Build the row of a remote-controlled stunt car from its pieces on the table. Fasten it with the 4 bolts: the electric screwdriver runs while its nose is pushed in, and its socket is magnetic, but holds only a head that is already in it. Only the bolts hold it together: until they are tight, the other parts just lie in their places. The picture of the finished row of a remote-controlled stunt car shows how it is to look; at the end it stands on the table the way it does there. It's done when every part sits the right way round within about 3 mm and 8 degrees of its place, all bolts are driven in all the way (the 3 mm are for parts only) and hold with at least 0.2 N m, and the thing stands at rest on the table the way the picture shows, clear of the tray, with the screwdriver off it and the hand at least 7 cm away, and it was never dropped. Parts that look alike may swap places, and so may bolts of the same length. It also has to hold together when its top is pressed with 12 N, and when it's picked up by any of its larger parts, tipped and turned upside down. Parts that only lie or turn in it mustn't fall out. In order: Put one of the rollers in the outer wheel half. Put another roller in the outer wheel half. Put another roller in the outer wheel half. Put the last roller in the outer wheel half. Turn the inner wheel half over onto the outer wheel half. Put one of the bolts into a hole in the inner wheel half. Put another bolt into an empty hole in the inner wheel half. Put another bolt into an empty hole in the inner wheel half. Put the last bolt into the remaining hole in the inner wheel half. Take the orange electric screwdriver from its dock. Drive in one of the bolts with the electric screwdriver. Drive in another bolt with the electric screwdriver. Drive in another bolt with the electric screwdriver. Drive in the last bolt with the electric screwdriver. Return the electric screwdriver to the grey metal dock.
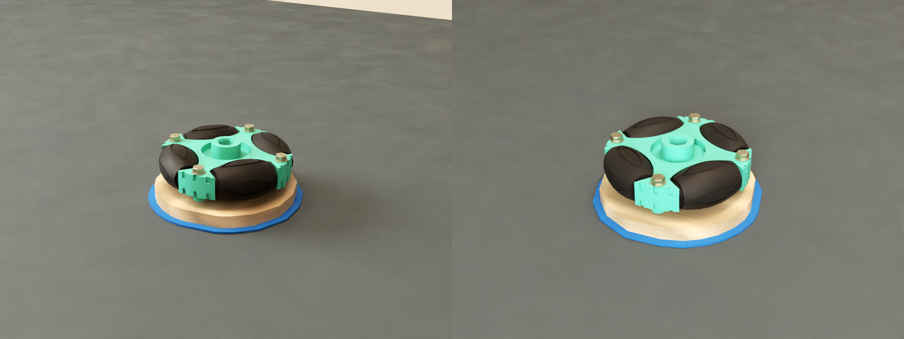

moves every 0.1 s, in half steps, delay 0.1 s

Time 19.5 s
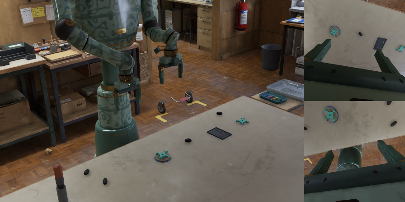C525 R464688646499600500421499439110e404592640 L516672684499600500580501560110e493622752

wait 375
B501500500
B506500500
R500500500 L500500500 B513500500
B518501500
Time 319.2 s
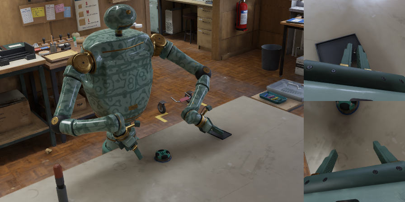C525 R469738620533591525561499421090e385701631 L584755693581557512514502401013e564688745

L502508494
L501510496
L498508499
L500504500
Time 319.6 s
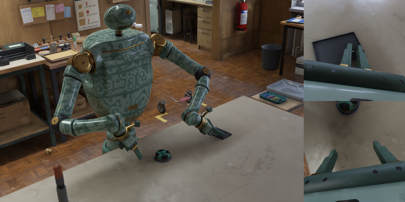C525 R469738620533591525561499421090e385701631 L584757692581557512514502401013e563689743

L500502500
L500502500
L499502502
L499502502
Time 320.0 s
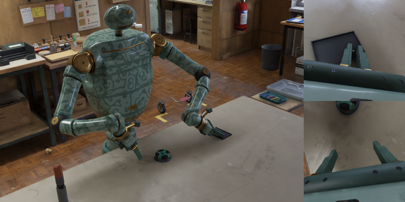C525 R469738620533591525561499421090e385701631 L585757692581557512514502401013e563689743

L500500500498500499493
hold
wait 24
L499498502
L499490502
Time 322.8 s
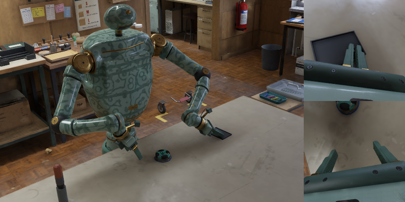C525 R469738620533591525561499421090e385701631 L585758692581557512514501401007e563689743

L497480501499500502500
L491470499495500504500
L477466492489498509500
L457470478479494517500
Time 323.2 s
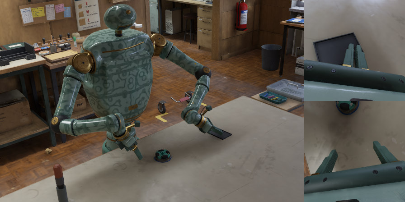C525 R469738620533591525561499421090e385701631 L584754692580559511514500401007e564688745

L434480466471488526500
L414490455462484535500e498500492
L404496449458482542500
L399498445459480544500
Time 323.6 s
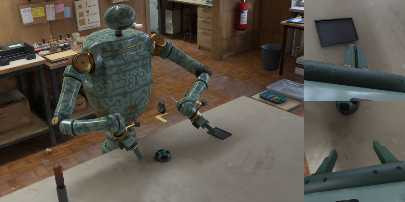C525 R469738620533591525561499421090e385701631 L570749685567575502523482405007e565687745

L395500445461476548500
L393498448462476549500
L392494450467474550500
L391492447472474553500
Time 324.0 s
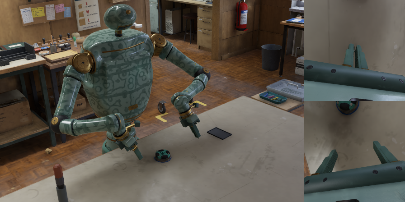C525 R469738620533591525561499421090e385701631 L547749673538591486548467419007e562690743

L392492445474474554500
L396492448478472555500
L401492454482474556500
L413496461487478549500
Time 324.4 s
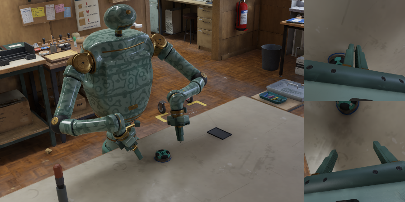C525 R469738620533591525561499421090e385701631 L523747662504596472575479438007e557696739

L429504472491482539500
L453512483493490524500
L475516491496494514500
L489514498
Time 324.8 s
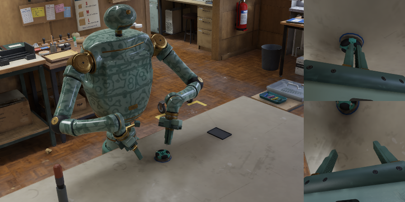C525 R469738620533591525561499421090e385701631 L508748655481591464586498450007e552701738

L497508501
L499506502
L499506502
hold
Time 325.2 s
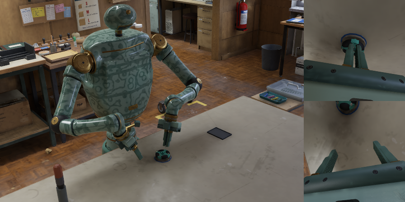C525 R469738620533591525561499421090e385701631 L507750655479591463587500451007e551703739

L502502501
L502502501
L499502502
hold
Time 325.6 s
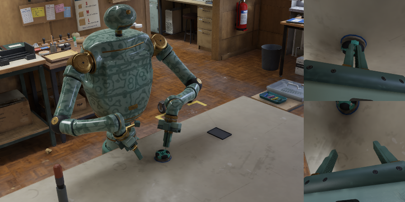C525 R469738620533591525561499421090e385701631 L507751655479591463587500451007e550703739

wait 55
L500500500
L499502497
L498504499
L500504500
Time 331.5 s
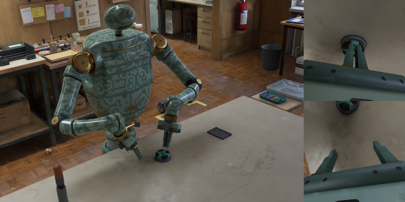C525 R469738620533591525561499421090e385701631 L507752654479591463587500451007e550703739

L501504503
L501504503
L500506500
L498506499
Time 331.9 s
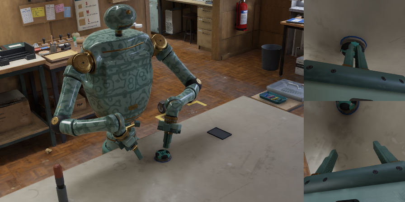C525 R469738620533591525561499421090e385701631 L507753655479591463587500451007e550703739

L498506499
L500504500
hold
hold
